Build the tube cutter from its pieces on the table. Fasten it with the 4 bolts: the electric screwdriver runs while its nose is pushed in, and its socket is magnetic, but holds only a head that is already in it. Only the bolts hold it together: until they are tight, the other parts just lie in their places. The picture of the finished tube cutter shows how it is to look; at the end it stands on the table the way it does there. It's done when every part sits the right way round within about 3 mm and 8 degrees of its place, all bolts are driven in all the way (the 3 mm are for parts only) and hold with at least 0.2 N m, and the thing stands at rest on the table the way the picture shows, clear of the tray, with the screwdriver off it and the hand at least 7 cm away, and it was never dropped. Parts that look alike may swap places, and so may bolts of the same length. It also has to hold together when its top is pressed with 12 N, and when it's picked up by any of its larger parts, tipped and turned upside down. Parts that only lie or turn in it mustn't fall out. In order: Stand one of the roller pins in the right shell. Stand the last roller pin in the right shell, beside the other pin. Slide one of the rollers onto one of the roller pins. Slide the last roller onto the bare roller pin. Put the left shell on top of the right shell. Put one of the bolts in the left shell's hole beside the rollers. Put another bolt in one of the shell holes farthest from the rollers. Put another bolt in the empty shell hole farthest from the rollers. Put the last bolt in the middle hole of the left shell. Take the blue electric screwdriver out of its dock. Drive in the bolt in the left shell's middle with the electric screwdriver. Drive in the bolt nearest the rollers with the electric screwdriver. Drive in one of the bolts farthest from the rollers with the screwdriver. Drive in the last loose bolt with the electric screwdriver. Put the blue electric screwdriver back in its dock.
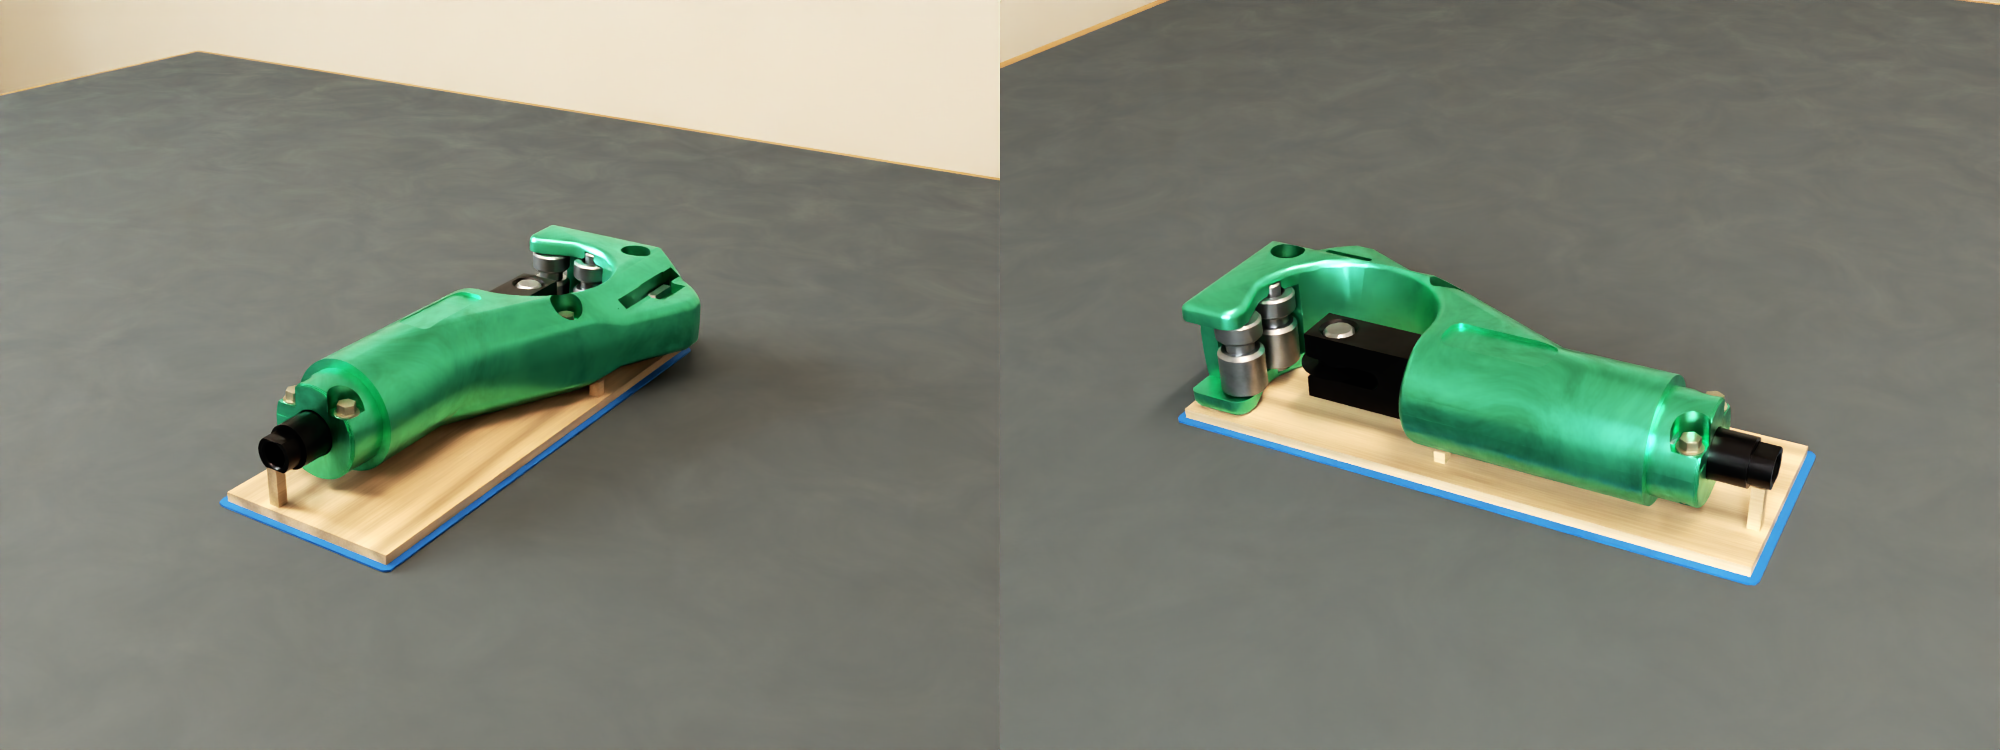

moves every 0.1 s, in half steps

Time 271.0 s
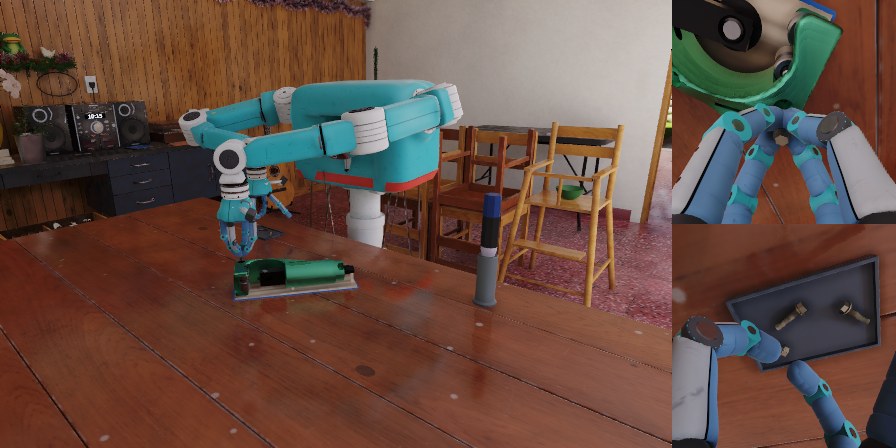C518 R439598595499600500475500403011t500488611i596500609m500512611r405500610e385533641 L445588496499600501476500403001t500506623i507500623m500491624r492500623e516523505

Li495499497r505499497
Li495499497r505499497
Li495499497r505499497
Li495499498r505499498
Li495499498r505499498
Li495499498r505499498
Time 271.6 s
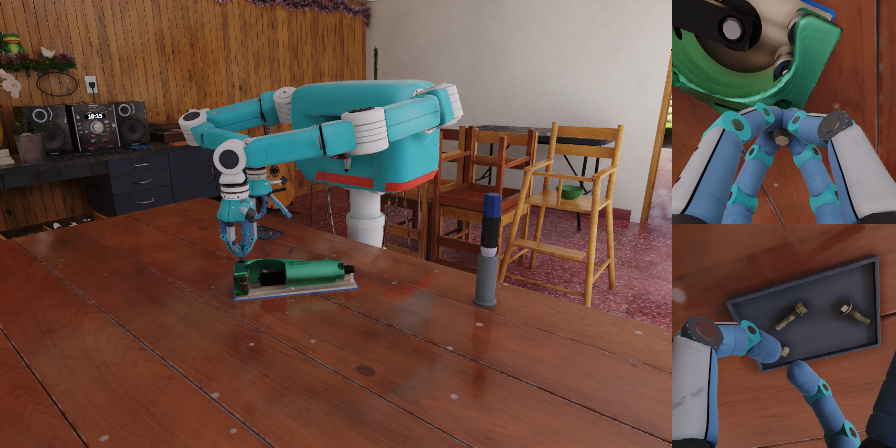C518 R439598595499600500475500403011t500488611i596500609m500512611r405500610e385533641 L445588496499600501476500403002t500506623i507500623m500491623r492500623e516523505

Li495499497m500506496r505499497
Li495499497r505499497
Li495499497r505499497
Li495499497r505499497
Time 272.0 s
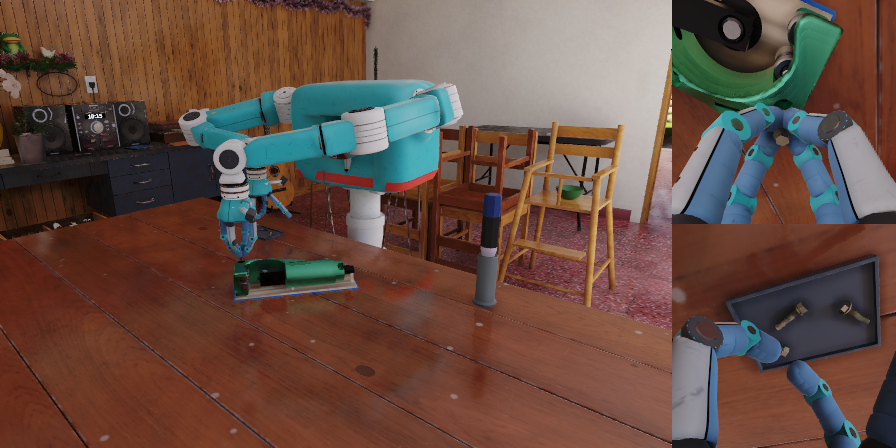C518 R439598595499600500475500403011t500488611i596500609m500512611r405500610e385533641 L445588496499600501476500403001t500506623i507500623m500491623r492500623e516523505

Li495499498r505499498
Li495499498r505499498
Li495499498r505499498
L501498502i495499497r505499497
L501504502499500498500i495499497m500506497r505499497
L502508499i495499497r505499497
L502510499i495499498r505499498
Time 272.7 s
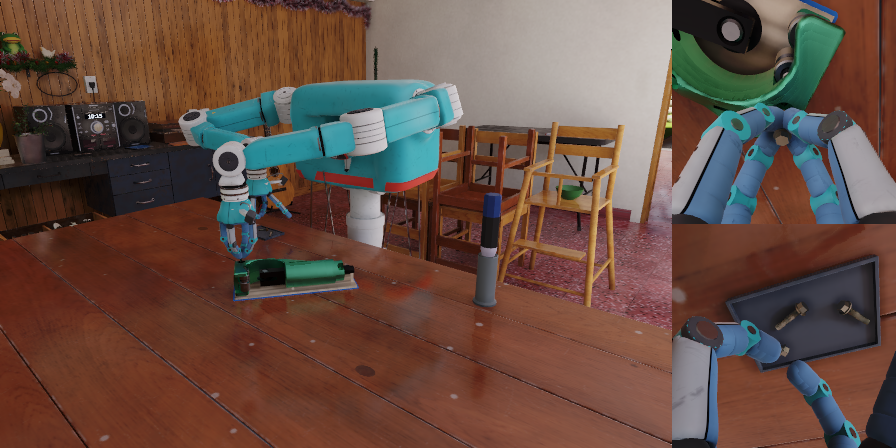C518 R439598595499600500475500403011t500488611i596500609m500512611r405500610e385533641 L445590496500600500476500403001t500506623i507500623m500491623r492500623e515524506

L501508502i495499498r505499498
L501506502i495499498r505499498
L501504502i495499497r506499497
L501502502i495499497r506499497
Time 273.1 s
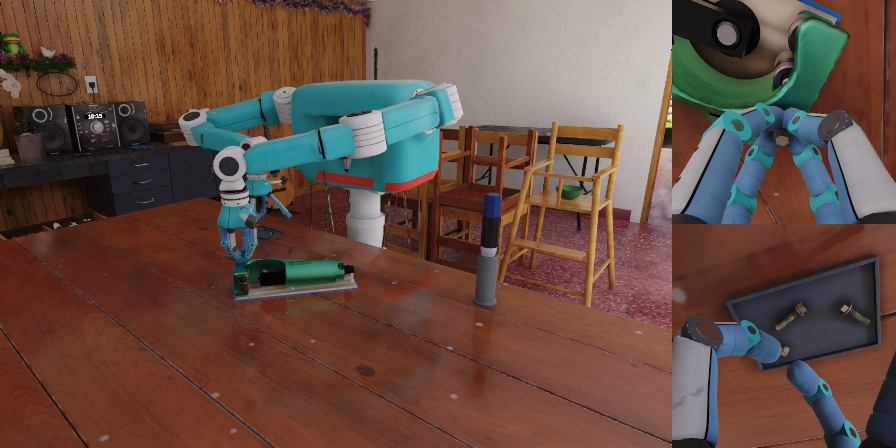C518 R439598595499600500475500403011t500488611i596500609m500512611r405500610e385533641 L445592496500600500476500403001t500506623i507500623m500491623r492500623e515525506

L501502502i495499497r505499497
Li495499498r505499498
Lt500498499i495499497r505499497
Li495499497r505499497
Li495499497r505499497
Li495499498r505499498
Li495499498r505499498
Li495499498r505499498
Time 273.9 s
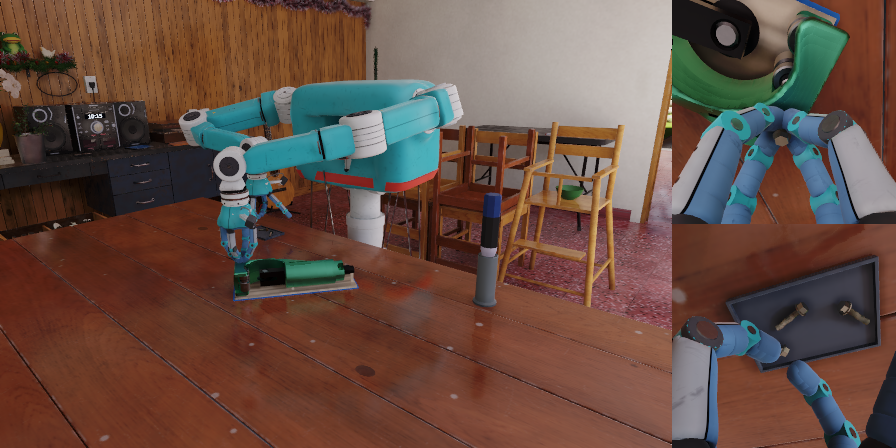C518 R439598595499600500475500403011t500488611i596500609m500512611r405500610e385533641 L445592496500600500476500403001t500506623i507500623m500491623r493500623e515525506

Li495499497r505499497
Li495498497r505498497
L501500502i495498497r505498497
L501498502i495498498r505498498
L501500502i495498498r505498498
L501502502i495498497r506498497
Li495498497r505498497
Li495498497r505498497
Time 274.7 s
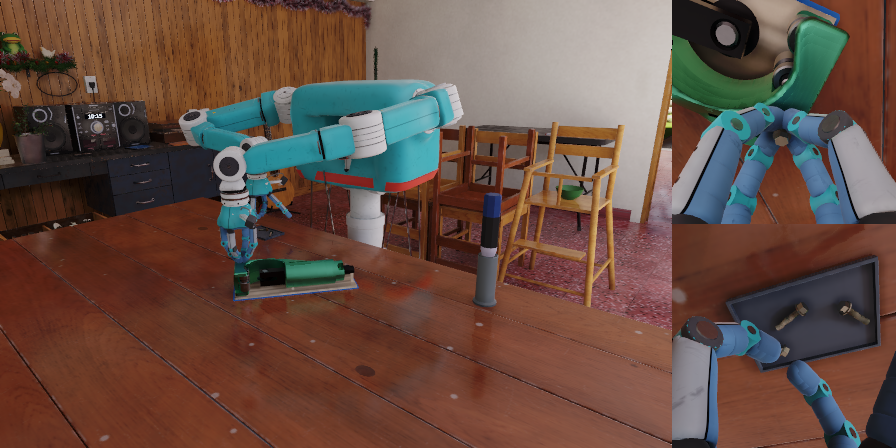C518 R439598595499600500475500403011t500488611i596500609m500512611r405500610e385533641 L445592496500600500476500403001t500506623i507500623m500491623r493500623e515525506

Li495498498r505498498
Lt500499500i495498498r505498498
Li495498498r505498498
Li495498497r505498497
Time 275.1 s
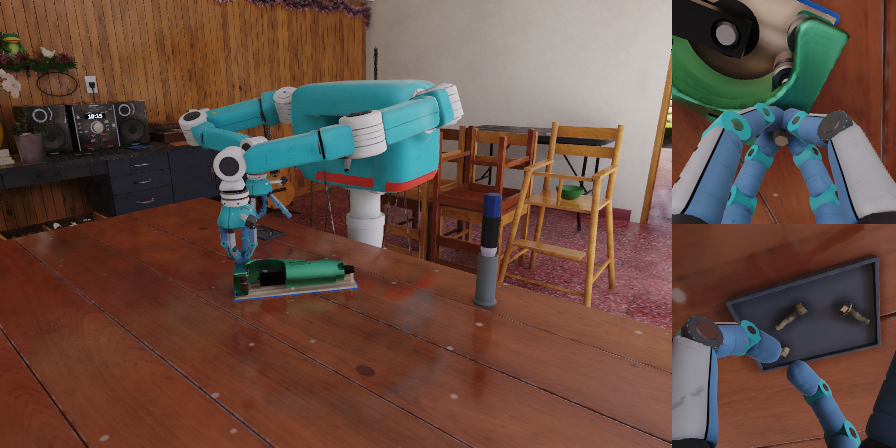C518 R439598595499600500475500403011t500488611i596500609m500512611r405500610e385533641 L445592496500600500476500403001t500506623i507500623m500491623r493500623e515525506

Li494498497r505498497
Li495498497r505498497
Li495498497r505498497
Li497499499m500504499r503499499
Lt500499500i499500500m500501500r501500500
Lt500502500i501500500m500499500r499500500
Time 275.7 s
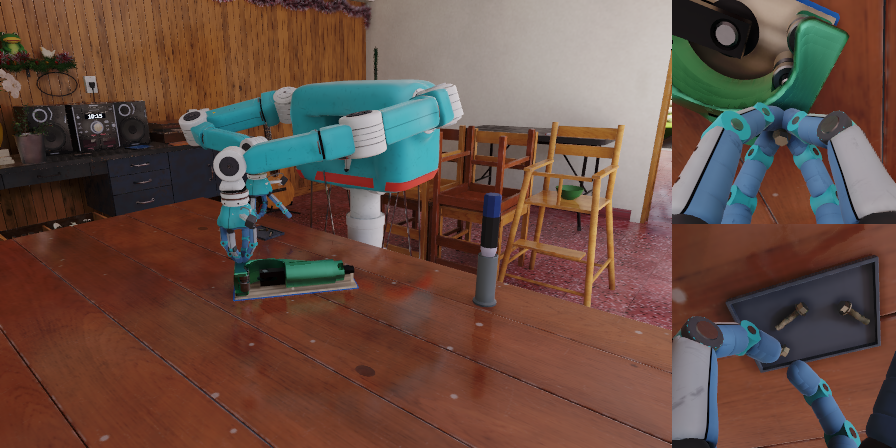C518 R439598595499600500475500403011t500488611i596500609m500512611r405500610e385533641 L445592496500600500476500403002t500506623i507500623m500491623r492500623e515525506

L501504502t500503500i503500500m500497500r497500500
Lt500504500i504500500m500496500r496500500
hold
Lt500504501i504500501m500497500r496500501
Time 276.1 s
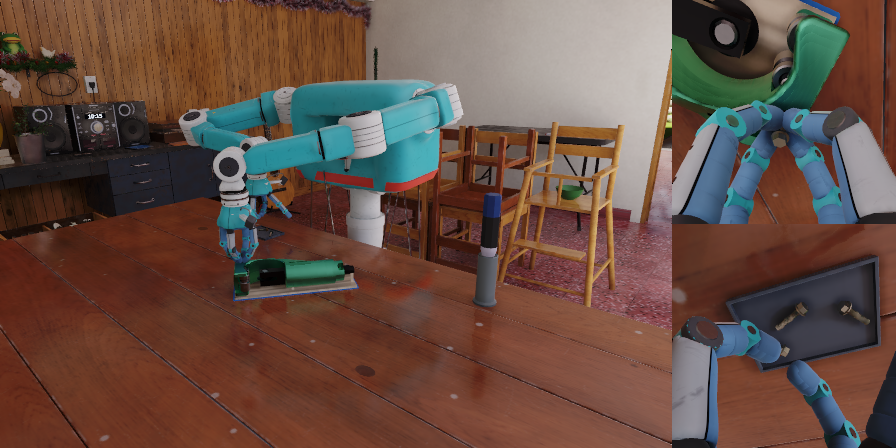C518 R439598595499600500475500403011t500488611i596500609m500512611r405500610e385533641 L445592496500600500476500403007t500507622i509500622m500487623r491500622e515526507

Lt500505502i504500501m500500499r496500501
L502500501t500508502i507500501m500500499r493500502
L502496501t500509502i508500501m500499500r492500502
L502494499501500502500t500509502i507500502m500499501r493500502
